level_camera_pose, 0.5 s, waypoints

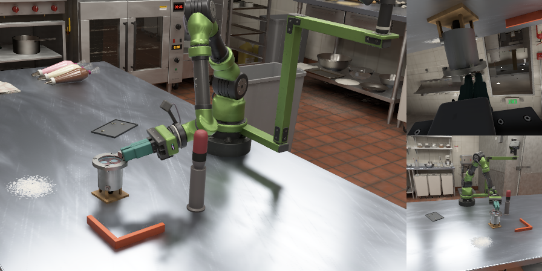R -160 535 1229, -89 25 -39, 41 0 -91, 6. Camera 657, 2 36 93, 100 -6 0
R460634557411525461541500409006

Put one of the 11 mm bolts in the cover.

R461634558409512459541500409000
